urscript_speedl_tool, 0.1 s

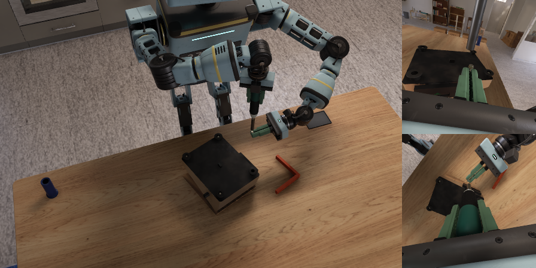R 164 1132 1043, 1 100 0, 98 -1 -22, 33. L 176 1341 1055, -94 14 -30, -31 1 95, 3. Base. Camera 2300, -2 79 62, 100 2 0

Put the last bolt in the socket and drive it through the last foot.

speedl(in_tool([0.000, 0.000, 0.000, 0.00, 0.00, 0.00]), a=5) # right
rq_move(255) # right
speedl(in_tool([-0.003, 0.003, 0.004, 0.00, 0.03, -0.02]), a=5) # left
rq_move(255) # left
set_base([0.000, 0.000, 0.00])
